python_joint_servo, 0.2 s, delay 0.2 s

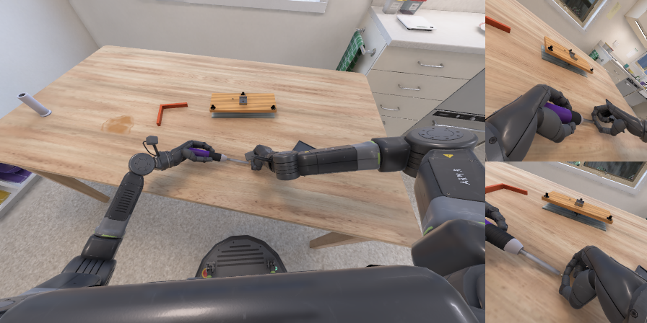R joints 77 41 -108 118 18 -58 116, 446 -65 -2, 5 37 -93, 100 -9 2, 0, tips 18 39 106, 19 52 108, 6 44 69, -10 41 61, -21 40 55. L joints 13 27 -13 102 80 -54 33, 461 95 52, -15 -93 -33, -98 9 19, 23, tips 15 -26 124, 23 -63 125, 6 -64 125, -10 -43 56, -22 -42 51. Torso joints 244. Base. Head -3 53. Camera 107 -4 558, 53 -4 -85, -6 -100 1
right.servo_j([1.350, 0.708, -1.882, 2.054, 0.310, -1.018, 2.030])
right.gripper.move(0.000)
right.move_thumb(0.018, 0.039, 0.106)
right.move_index(0.019, 0.052, 0.108)
right.move_middle(0.006, 0.044, 0.069)
right.move_ring(-0.010, 0.041, 0.061)
right.move_little(-0.021, 0.040, 0.055)
left.servo_j([0.230, 0.477, -0.222, 1.779, 1.388, -0.942, 0.572])
left.gripper.move(0.023)
left.move_thumb(0.015, -0.026, 0.124)
left.move_index(0.023, -0.063, 0.125)
left.move_middle(0.006, -0.064, 0.125)
left.move_ring(-0.010, -0.043, 0.056)
left.move_little(-0.022, -0.042, 0.051)
torso.move(0.244)
base.move(0.000, 0.000, 0.000)
head.move(-0.059, 0.922)

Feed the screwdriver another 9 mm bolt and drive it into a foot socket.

right.servo_j([1.363, 0.725, -1.900, 2.060, 0.305, -1.004, 2.037])
right.move_thumb(0.018, 0.040, 0.106)
right.move_index(0.019, 0.051, 0.108)
right.move_middle(0.006, 0.044, 0.071)
right.move_little(-0.021, 0.040, 0.056)
left.servo_j([0.230, 0.479, -0.223, 1.785, 1.378, -0.941, 0.580])
left.gripper.move(0.008)
left.move_thumb(0.017, -0.050, 0.117)
left.move_index(0.021, -0.052, 0.122)
left.move_middle(0.006, -0.054, 0.121)
